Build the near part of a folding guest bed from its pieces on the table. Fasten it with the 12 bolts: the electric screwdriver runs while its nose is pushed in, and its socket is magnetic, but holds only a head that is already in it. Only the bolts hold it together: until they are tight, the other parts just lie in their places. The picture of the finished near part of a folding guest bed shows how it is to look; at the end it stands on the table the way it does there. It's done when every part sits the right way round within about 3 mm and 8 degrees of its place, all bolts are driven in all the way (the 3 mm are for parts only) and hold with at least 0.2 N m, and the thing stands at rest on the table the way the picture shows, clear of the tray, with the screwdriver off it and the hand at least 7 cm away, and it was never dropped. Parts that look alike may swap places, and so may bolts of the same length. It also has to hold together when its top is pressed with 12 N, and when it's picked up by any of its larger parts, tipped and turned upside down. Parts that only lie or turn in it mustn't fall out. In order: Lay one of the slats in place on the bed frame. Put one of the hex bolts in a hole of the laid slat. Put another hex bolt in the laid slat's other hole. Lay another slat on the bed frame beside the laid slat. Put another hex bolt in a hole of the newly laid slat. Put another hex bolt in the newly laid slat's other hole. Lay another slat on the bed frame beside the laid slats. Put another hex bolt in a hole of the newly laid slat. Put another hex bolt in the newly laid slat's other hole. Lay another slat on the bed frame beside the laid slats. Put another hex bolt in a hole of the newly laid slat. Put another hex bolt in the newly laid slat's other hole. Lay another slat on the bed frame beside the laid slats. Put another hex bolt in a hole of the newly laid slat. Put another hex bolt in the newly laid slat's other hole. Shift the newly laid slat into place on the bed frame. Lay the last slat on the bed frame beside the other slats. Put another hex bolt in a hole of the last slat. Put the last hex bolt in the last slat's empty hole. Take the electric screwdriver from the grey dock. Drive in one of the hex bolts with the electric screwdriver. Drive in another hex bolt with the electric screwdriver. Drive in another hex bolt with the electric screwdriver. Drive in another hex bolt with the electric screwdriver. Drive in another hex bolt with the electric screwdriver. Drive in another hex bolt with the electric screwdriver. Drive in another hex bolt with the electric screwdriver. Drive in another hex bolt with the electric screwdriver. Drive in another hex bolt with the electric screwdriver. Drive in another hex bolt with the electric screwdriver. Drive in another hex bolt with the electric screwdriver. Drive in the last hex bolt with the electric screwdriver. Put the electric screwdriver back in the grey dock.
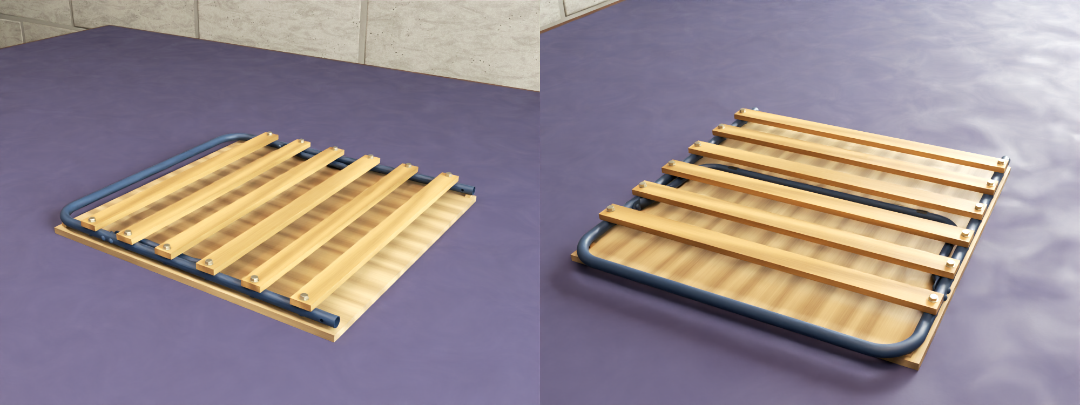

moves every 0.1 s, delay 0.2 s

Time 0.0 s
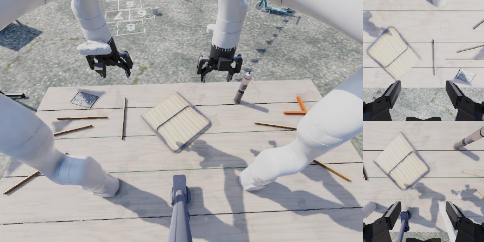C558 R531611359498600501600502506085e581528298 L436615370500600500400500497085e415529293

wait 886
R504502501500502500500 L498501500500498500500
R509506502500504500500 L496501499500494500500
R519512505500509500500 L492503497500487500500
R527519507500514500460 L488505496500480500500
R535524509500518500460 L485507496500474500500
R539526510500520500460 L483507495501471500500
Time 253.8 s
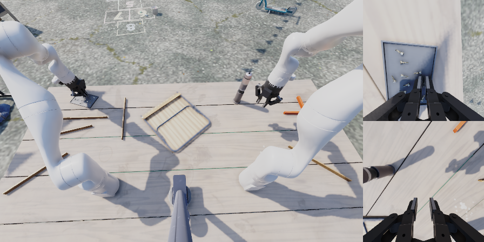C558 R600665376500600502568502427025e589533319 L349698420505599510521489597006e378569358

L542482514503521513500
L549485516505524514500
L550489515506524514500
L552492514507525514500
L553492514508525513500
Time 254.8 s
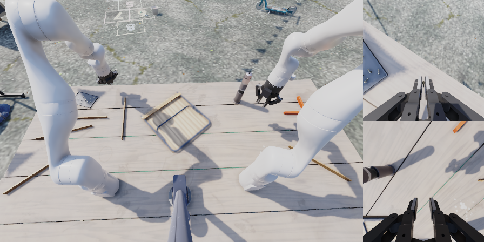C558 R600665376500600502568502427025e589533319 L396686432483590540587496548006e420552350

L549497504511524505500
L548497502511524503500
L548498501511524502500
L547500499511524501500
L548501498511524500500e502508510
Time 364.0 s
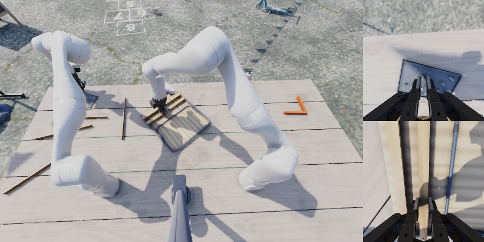C558 R471697384499600502567502426017e516568341 L344696418500600493600500497010e402592379

hold
hold
hold
hold
hold
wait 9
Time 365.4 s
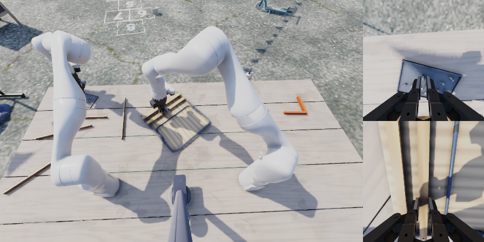C558 R471697384499600502567502426017e516568341 L344696418500600493600500497010e402592379

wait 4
R500501500500500500515 L500502501
R500501500500500500508 L500507501500501500500
R500498500 L500511501
R500492500 L500512501500501500500
R503484502 L499509501
R511476504500498500500 L499506500
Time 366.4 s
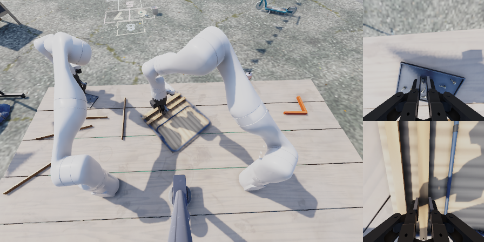C558 R471696383500600502568502426017e516567341 L344699418500600493600500496010e402594380

R522473505500496499540 L500505499
R532472506501495499500
R539472508501494499500e528475493 L500502500500500500495
R544473509501493499500
R546474509501493499500
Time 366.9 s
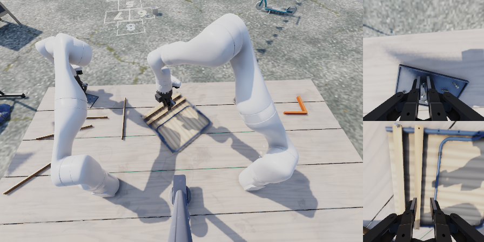C558 R483682386500600503573502431048e527557339 L344701418500600493600500496009e401594380

R547476508502494498500
R548478509502494497500
R547478510502494497500
R548477511503495498500e526483488
R548478509503495497500
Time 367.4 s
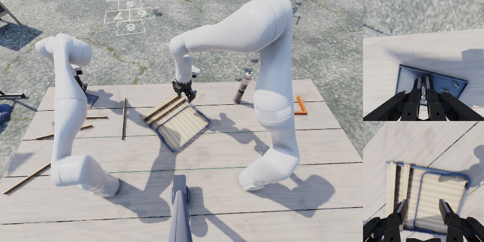C558 R508670391502600507580502441063e544545335 L344701419500600493600500496006e401595380

R549479508503495497500
R549481507504495497500
R550481508505496496500
R548481508505497496500
R549480509506497496500
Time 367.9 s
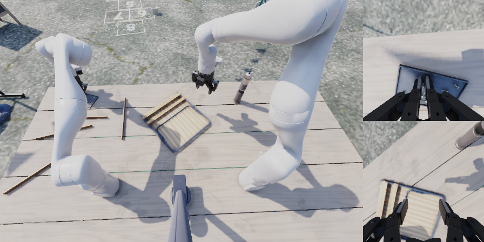C558 R533659395506599514586502448063e558537327 L344701419500600493600500496006e401595380

R550481509506497496500
R550483508506497496500
R550483509507498496500
R549483509508498495500
R547484509508499495500
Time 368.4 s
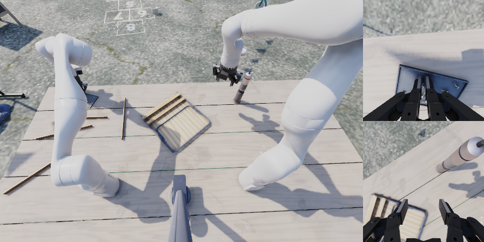C558 R559650399511596526588502453063e569532317 L344701419500600493600500496006e401595380

R543486508507499496500
R537490508506499496500
R530495506505500497500
R519499504504500498500
R511501502503500498500
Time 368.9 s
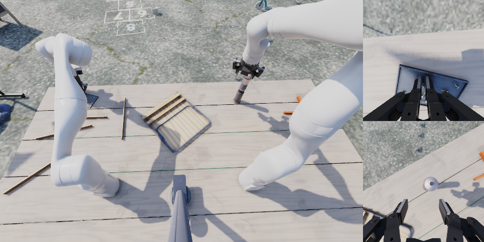C558 R580644404517591537589501455063e575530309 L344701419500600493600500496006e401595380

R504501501
hold
R500500500500500500500
hold
hold
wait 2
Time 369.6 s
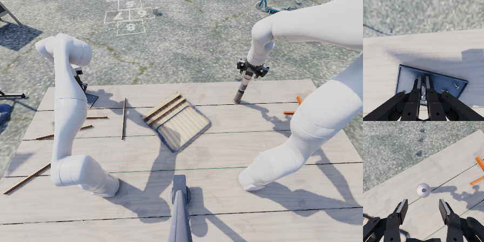C558 R583644404518590539589501455063e576530309 L344701419500600493600500496006e401595380

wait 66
L500500500
L501495500
L504488501501499500500
L512481507505497500500
L523480513509495500500
L536483519513492501500
L543485523516490501500
L548487523517488502500
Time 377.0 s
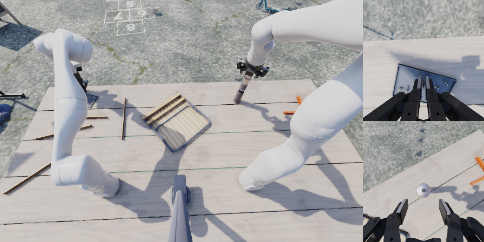C558 R583644404518590539589501455063e576530309 L350694422500600502600500501006e410585376

L548488520517487503500
L549490518517488503500
L546491514517488504500
L544494510516488505500e544480474
L543495508515488505500
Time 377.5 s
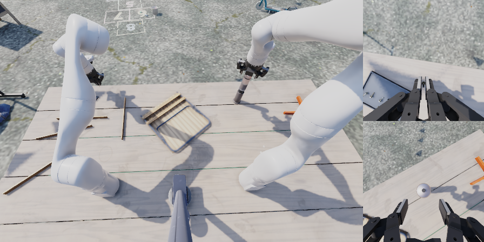C558 R583644404518590539589501455063e576530309 L375688433492595531597500523006e435571366

L539495506514487506500
L539495504514487506500
L541496501513488507500
L537496498512488507500
L533497497510489506500e531502481
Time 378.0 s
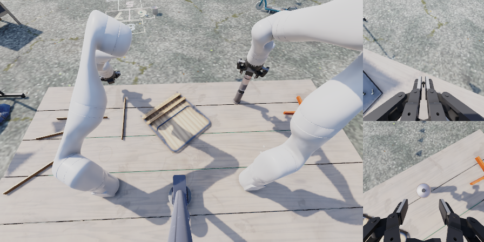C558 R583644404518590539589501455063e576530309 L396686437475582551590500544006e457566353

L525497496508490506500e518499486
L524497495507491505500
L527499493507491505500
L528500489507490507500
L530500487507489507500
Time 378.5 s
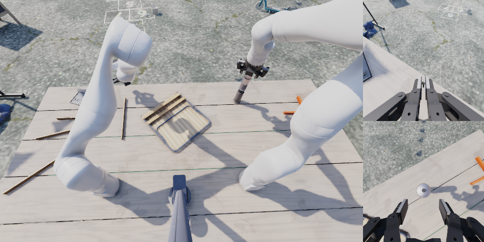C558 R583644404518590539589501455063e576530309 L412684436457570557580500560006e469567345

L531500484507488507500
L530501480507487508500
L531501477506486508500e528521490
L531501474506486508500
L529501470505485508500
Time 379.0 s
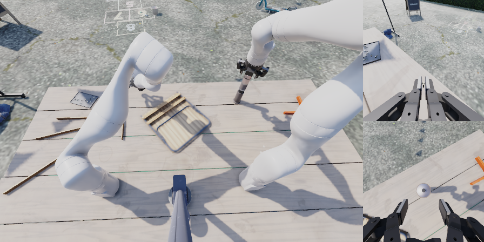C558 R583644404518590539589501455063e576530309 L427684427437556554566501575006e484575338

L530501465504485508500
L528501459504484507500
L528503454503484507500e521524490
L525504453502485506500
L522504453501485506500
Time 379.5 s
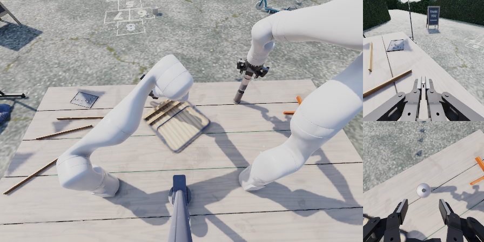C558 R583644404518590539589501455063e576530309 L441684409418543539543501590006e497586331

L518506452501485505500
L516508451501486504500
L514509452501487503500
L512511455500488502500
L510513462500491501500
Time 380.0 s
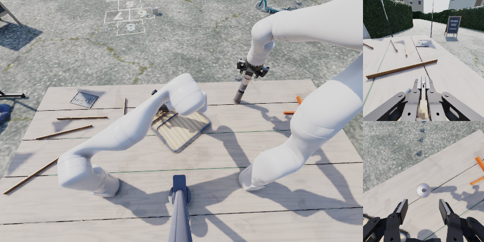C558 R583644404518590539589501455063e576530309 L451686383408534518520501598006e505595324

L507513471500493501500
L504513482500495501500
L501512493
hold
L499503501
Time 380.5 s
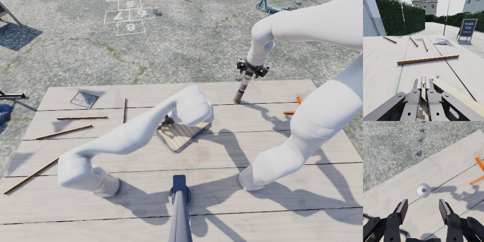C558 R583644404518590539589501455063e576530309 L455693367406532507507501600006e508601322

hold
hold
hold
hold
hold
hold
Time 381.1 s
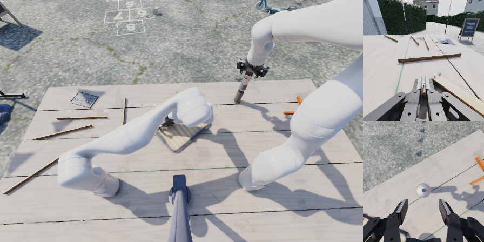C558 R583644404518590539589501455063e576530309 L455694367406532506507501600006e508602322

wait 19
L501501500
L502503500
L501505499e499502504
L498504500
L496503501
L498503500
L500503500
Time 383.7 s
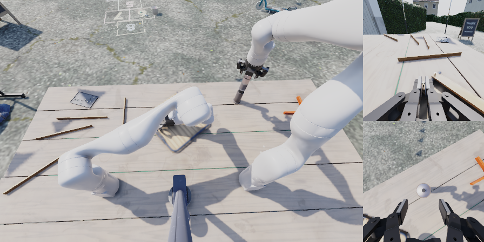C558 R583644404518590539589501455063e576530309 L455695367406532506507501600006e508603324

hold
hold
hold
hold
hold
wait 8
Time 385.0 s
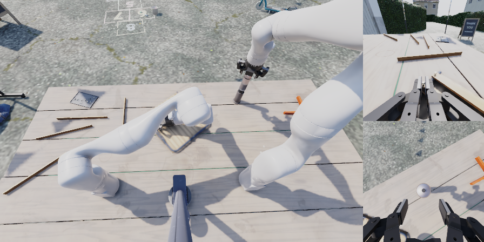C558 R583644404518590539589501455063e576530309 L455696367406532506507501600006e508603324

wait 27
L500500500500500500504
hold
hold
hold
L500498500
L500492500
L498486501500499499500
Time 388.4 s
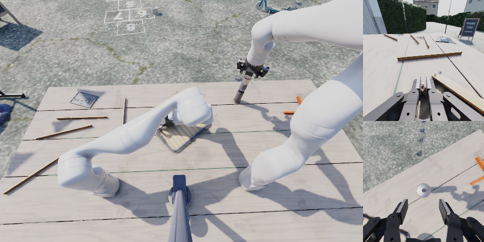C558 R583644404518590539589501455063e576530309 L455696367406532506507501600010e508603324

L490482504500495496500
L480481507500490493500
L467482511500483488500
L459485514501479484500
L453489517503476483500
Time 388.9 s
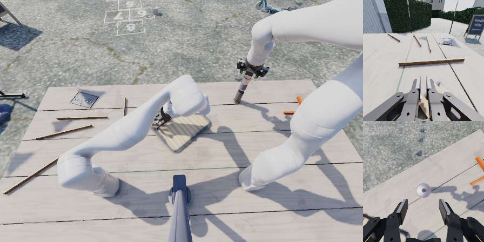C558 R583644404518590539589501455063e576530309 L447688369409541494494501600010e499591330

L454495517504475482500
L452497518506475482500
L451497519508475483500
L453498517509475483500
L452498517510475483500
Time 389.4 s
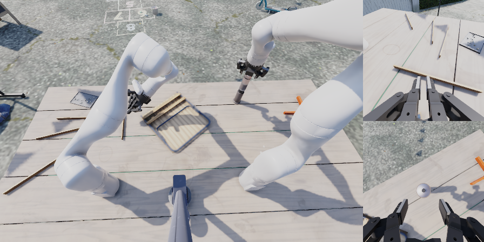C558 R583644404518590539589501455063e576530308 L423684379436568464452501588010e470573350

L452497517512475484500
L453499517513475484500
L453500519514475485500e431483508
L452501520514474486500
L453502520515474488500
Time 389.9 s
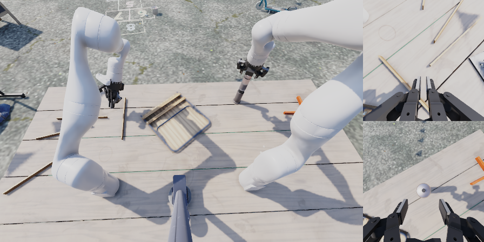C558 R583644404518590539589501455063e576530309 L398684388477589461418504558010e435563359

L453503519516474489500
L452504519516474490500
L452505520516474492500
L454508520515474494500
L459511518514476495500
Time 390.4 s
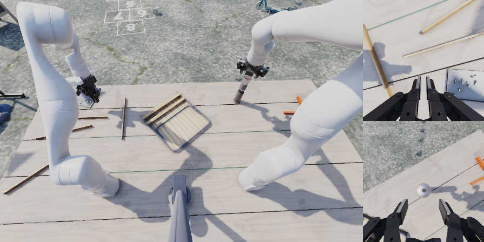C558 R583644404518590539589501455063e576530309 L372685398508598484402511516010e406561359

L466513515511480497500
L476514511508486498500
L488514507505492499500
L495513502
L501507501501499500500
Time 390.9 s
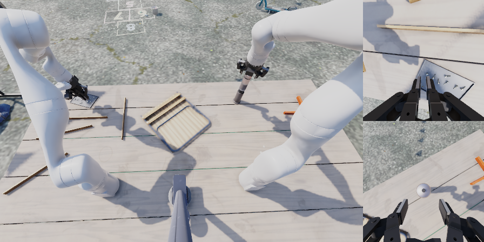C558 R583644404518590539589501455063e576530309 L355691405515599504402515487010e391564358

L501502500
hold
hold
hold
hold
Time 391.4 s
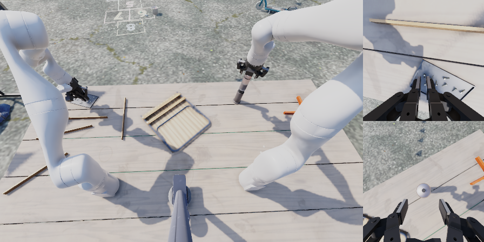C558 R583644404518590539589501455063e576530309 L356692405515599505402516486010e391564358

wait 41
L500503500
L501508501499500499500
L501512501497499499500
L501511501
L501510501498499500500
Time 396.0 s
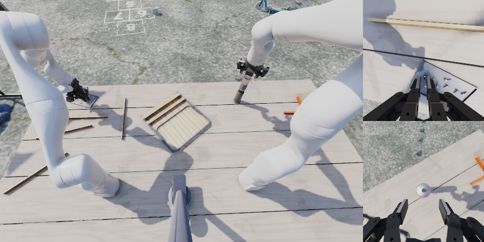C558 R583644404518590539589501455063e576530309 L356695406516599504402516485010e390567360

L501510501498499500500
L501510501
L500507500
L499505500
L499504500
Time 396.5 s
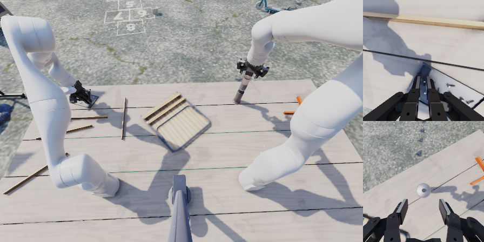C558 R583644404518590539589501455063e576530309 L356700406516599501403516484010e390570363

hold
hold
L500501500500500500496
hold
hold
hold
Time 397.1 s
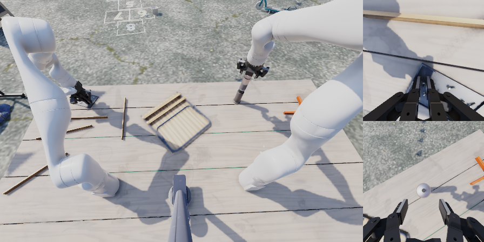C558 R583644404518590539589501455063e576530309 L356701406516599501403516484006e390571364

hold
L500501500500500500497
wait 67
L500500500
L501495500
L503488499499501500500
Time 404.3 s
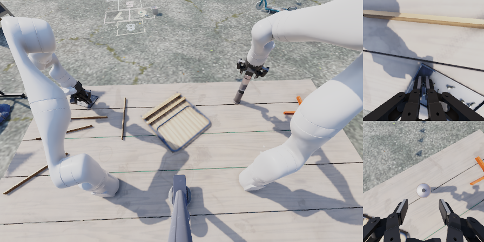C558 R583644404518590539589501455063e576530309 L356701406516599501403516484006e390571364

L511480496496506500500
L521478492492512500500
L535480489488518501500
L543483486485523502500
L550486486483526503500
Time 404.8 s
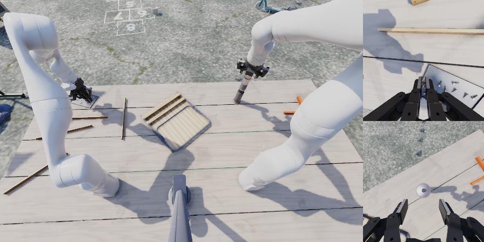C558 R583644404518590539589501455063e576530309 L364692403515598489401514497006e398568363

L550489485482526505500
L552492487483526507500e551508508
L552494488484526508500
L553495491485527509500
L554496493486527510500
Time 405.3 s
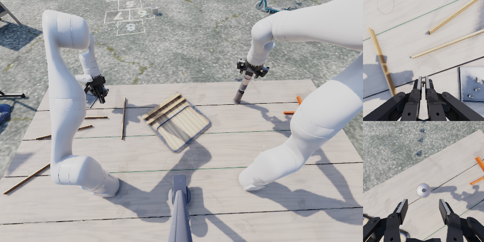C558 R583644404518590539589501455063e576530309 L391687396494591460408511538006e422570367

L553496495488527512500
L552497495489527513500
L552497495491527513500
L551496496492527513500
L551497500494527514500
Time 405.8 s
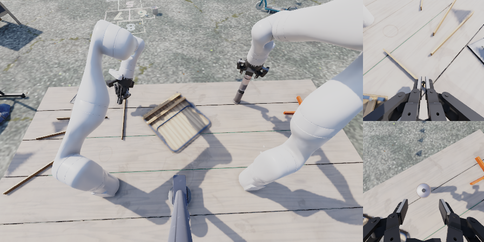C558 R583644404518590539589501455063e576530309 L418685393455577455435506575006e455577363

L552499503495526514500
L553500505496526513500
L552500506498526513500
L553501508499526512500
L554501509500525511500
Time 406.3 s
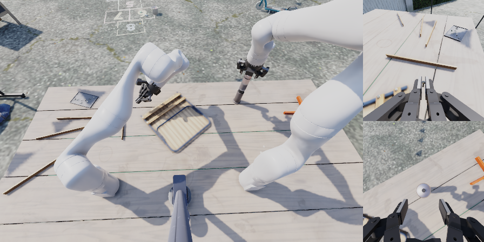C558 R583644404518590539589501455063e576530309 L445684395422559479475502597006e484589350

L553502511501525510500e536526469
L552503511502526510500
L552505513502526509500
L553505515502526508500
L552505517503525507500
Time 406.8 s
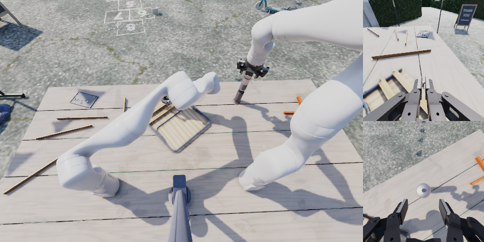C558 R583644404518590539589501455063e576530309 L473685400412544518521500598006e503603334

L551506517503525506500
L550507518503524504500
L547509518502523503500
L538513516501519502500
L529515512501515502500
